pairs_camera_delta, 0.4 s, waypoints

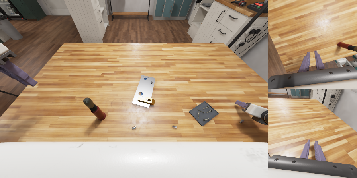R 642 88 533, 34 -18 92, 89 37 -26, 20. L -442 -28 377, 0 57 82, 99 12 -8, 20. Base. Head 0 55. Camera 527, 0 -57 -82

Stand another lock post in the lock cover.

R: position x=+2 y=+5 z=+7 rotation rx=+0.7 ry=+0.7 rz=+0.1 | L: position x=+0 y=+2 z=+1 rotation rx=-0.1 ry=+0.0 rz=+0.0 | base forward=+0 left=+0 turn_left=+0.0
